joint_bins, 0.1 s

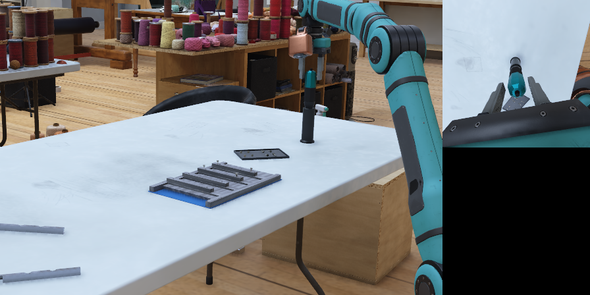R joints 40 30 57 -1 94 -136, 731 -572 219, -2 1 -100, -99 -10 2, 49. Base. Camera -322 1526 572, 54 -81 -25, -83 -56 2

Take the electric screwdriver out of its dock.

128 128 132 128 124 128 113 128 128 128
